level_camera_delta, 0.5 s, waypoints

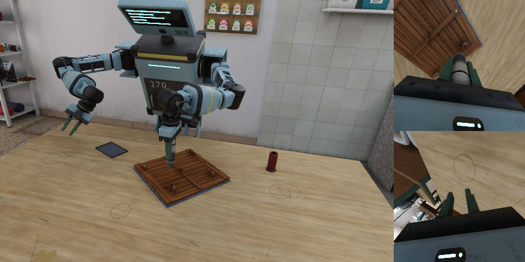R -583 511 1079, -55 77 -33, 80 59 4, 28. L -78 471 833, 0 100 0, -26 0 -96, 31. Base. Camera 646, 2 41 91, 100 -4 0

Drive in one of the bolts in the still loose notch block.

R500500499 L501506500500500500469
